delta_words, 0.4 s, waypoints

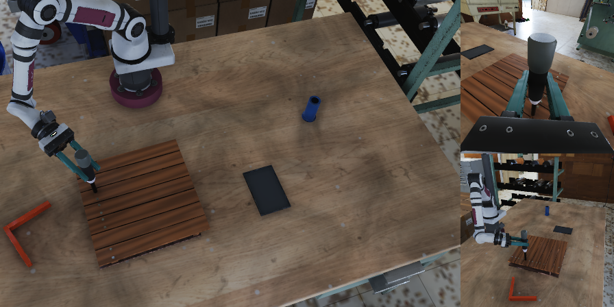R -274 1046 573, 75 29 -59, -62 0 -78, 29. Camera 1210, 7 85 52, 100 -8 0

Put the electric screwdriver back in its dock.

R right 1 up 2 ccw 1 close 29
